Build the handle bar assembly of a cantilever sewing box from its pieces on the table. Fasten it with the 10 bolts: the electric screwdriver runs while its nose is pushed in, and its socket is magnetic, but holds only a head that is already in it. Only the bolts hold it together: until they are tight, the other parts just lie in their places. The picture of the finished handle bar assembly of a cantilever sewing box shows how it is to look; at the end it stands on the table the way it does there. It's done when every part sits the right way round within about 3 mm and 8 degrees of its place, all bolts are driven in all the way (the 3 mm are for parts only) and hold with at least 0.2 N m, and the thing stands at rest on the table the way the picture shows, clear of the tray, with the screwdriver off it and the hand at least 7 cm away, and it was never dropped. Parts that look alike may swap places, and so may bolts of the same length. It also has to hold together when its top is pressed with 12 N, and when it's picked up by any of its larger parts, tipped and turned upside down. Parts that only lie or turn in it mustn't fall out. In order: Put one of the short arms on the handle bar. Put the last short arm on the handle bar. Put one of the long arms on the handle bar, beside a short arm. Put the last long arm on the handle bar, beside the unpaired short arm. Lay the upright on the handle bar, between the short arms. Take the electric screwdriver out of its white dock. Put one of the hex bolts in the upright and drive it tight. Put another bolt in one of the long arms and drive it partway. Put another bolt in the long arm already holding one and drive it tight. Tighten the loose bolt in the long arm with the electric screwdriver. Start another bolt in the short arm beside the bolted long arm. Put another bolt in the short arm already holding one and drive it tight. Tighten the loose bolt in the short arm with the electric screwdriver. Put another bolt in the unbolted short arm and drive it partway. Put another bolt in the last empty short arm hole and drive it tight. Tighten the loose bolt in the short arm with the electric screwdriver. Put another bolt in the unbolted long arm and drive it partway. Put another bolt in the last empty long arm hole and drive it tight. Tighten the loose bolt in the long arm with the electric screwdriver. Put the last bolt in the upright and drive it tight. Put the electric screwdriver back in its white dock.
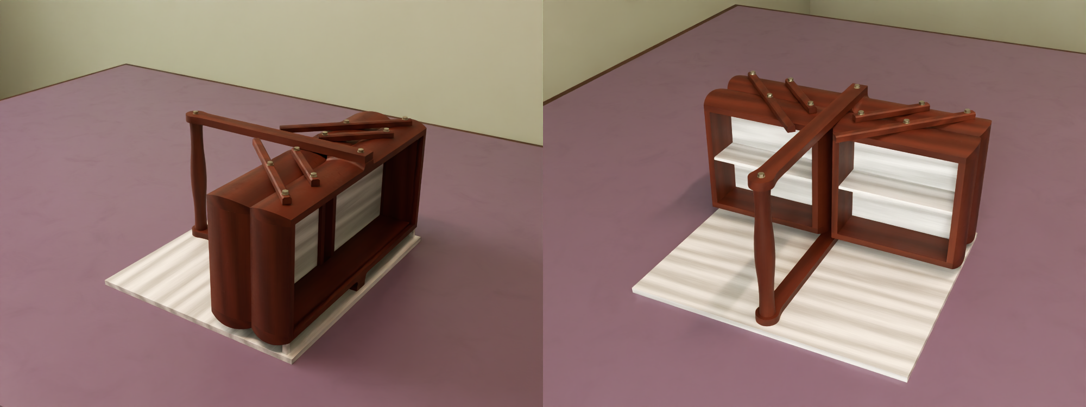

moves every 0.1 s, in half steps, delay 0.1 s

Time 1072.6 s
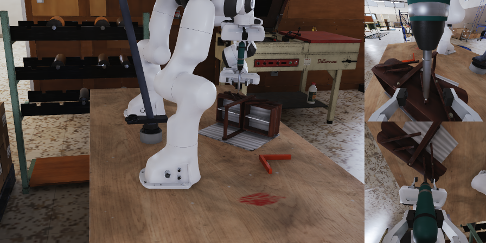C520 R573573704501600500400501504030e526512594 L574615705487514402401500513056e505515753

R500504500
R500504500
hold
R500506500
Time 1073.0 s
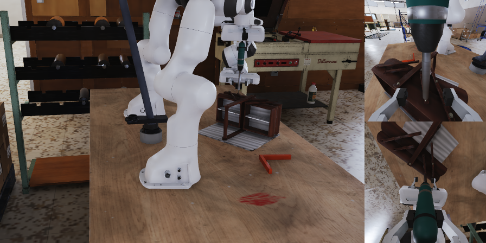C520 R573574704501600500400501504030e526512594 L574615705487514402401500513056e505515753

hold
hold
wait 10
R498502500
R498496500
